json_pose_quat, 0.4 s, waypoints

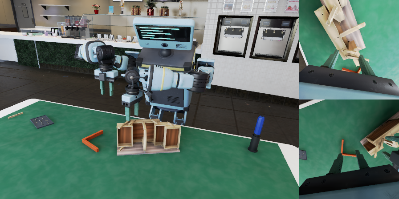R 485 -221 1023, 0 -1 -100, 4 100 -1, 40. L 527 -60 938, 1 0 -100, 98 -22 1, 61. Base. Camera 1344 276 1386, -89 -27 -38, -30 95 3
{"right": {"position": [0.485, -0.221, 1.023], "rotation": [0.001, -0.018, -1.000, 0.003], "gripper": 0.040}, "left": {"position": [0.527, -0.060, 0.938], "rotation": [0.004, 0.781, 0.624, 0.002], "gripper": 0.061}, "base": [0.000, 0.000, 0.000]}

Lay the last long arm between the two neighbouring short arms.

{"right": {"position": [0.485, -0.221, 1.022], "rotation": [0.002, -0.017, -1.000, 0.002]}, "left": {"position": [0.527, -0.060, 0.944], "rotation": [0.003, 0.781, 0.624, 0.002]}}
